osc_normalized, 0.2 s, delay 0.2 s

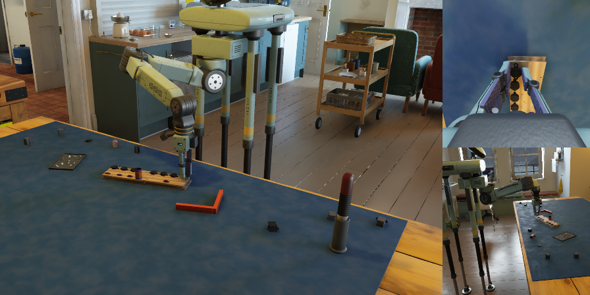R 657 177 44, 1 0 -100, 95 31 1, 21. Base. Camera 1797 1035 707, -79 -49 -37, -53 85 2

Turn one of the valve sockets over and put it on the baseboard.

[-0.003, -0.001, -0.013, 0.000, 0.000, 0.000, 0.81, 0.000, 0.000, 0.000]
